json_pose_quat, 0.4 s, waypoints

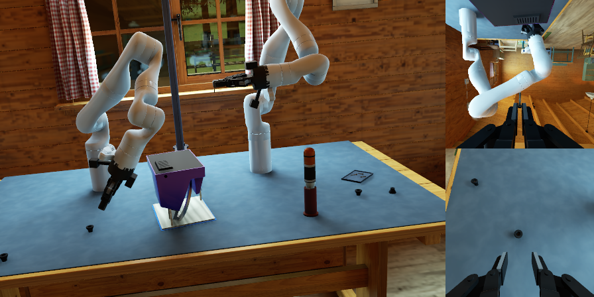R 487 -242 107, -14 -52 -84, -98 16 7, 39. L 430 152 431, 0 -100 -5, 100 0 -3, 6. Camera 1786 22 599, -96 8 -27, 11 99 -8
{"right": {"position": [0.487, -0.242, 0.107], "rotation": [0.234, 0.629, -0.725, 0.155], "gripper": 0.039}, "left": {"position": [0.430, 0.152, 0.431], "rotation": [0.482, 0.505, 0.519, -0.494], "gripper": 0.006}}

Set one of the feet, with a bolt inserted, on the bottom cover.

{"right": {"position": [0.499, -0.267, 0.059], "rotation": [0.312, 0.469, -0.806, 0.180]}, "left": {"gripper": 0.000}}
